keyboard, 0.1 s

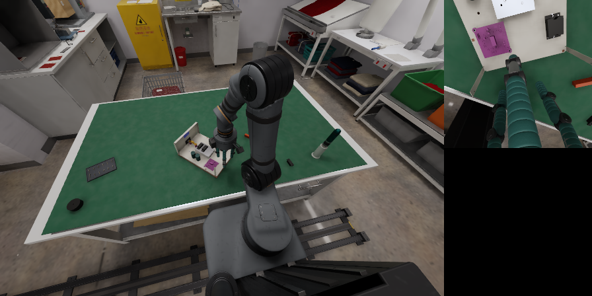R 15 650 417, 1 100 -1, 6 1 100, 66. Base. Camera 746, 0 80 60, 100 0 0

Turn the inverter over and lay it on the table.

> d15 f1 w1 e2 z13
